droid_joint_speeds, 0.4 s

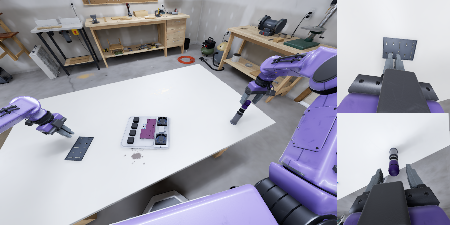R joints 145 31 -23 73 10 -74 -3, 489 -578 202, 0 0 -100, -16 -99 0, 66. L joints 113 56 46 67 -28 -92 -84, 553 439 117, -8 -21 -97, -93 36 0, 9. Torso joints 703. Base. Camera 126 -17 656, 64 -15 -75, -22 -97 0

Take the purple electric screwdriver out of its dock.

[-0.18, 0.06, 0.05, 0.03, -0.06, 0.24, -0.09, 0.29, 0.00, 0.00, 0.00, 0.00, 0.00, 0.00, 0.00, 0.90, 0.000, 0.000, 0.000, 0.000]
